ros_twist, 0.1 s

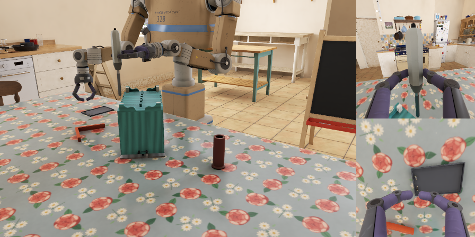R 436 -314 71, 7 4 -100, -97 25 -6, 10, tips 0 -13 130, 0 13 130. L 592 179 360, 98 -17 -3, -17 -99 0, 23, tips 0 20 145, 0 -19 146. Base. Camera 1268 1015 494, -72 -61 -33, -64 77 -1

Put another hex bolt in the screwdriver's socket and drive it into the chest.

right_twist: {linear: {x: 0.009, y: -0.026, z: -0.140}, angular: {x: -0.06, y: 0.22, z: -0.86}}
right_gripper: {position: 0.010}
right_thumb: {thumb_x: 0.000, thumb_y: 0.000, thumb_z: 0.000}
right_index: {index_x: 0.000, index_y: 0.000, index_z: 0.000}
left_twist: {linear: {x: 0.001, y: 0.001, z: -0.012}, angular: {x: 0.00, y: 0.00, z: 0.00}}
left_gripper: {position: 0.008}
left_thumb: {thumb_x: 0.000, thumb_y: 0.000, thumb_z: 0.000}
left_index: {index_x: 0.000, index_y: 0.000, index_z: 0.000}
cmd_vel: {linear: {x: 0.000, y: 0.000}, angular: {z: 0.00}}
